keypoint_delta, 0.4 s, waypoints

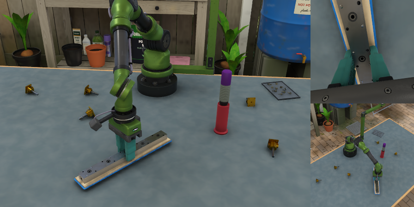R -91 637 817, 0 100 0, -66 0 75, 29. Camera 668, 0 50 87, 100 1 0

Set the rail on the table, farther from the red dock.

R443482584472499516526499482
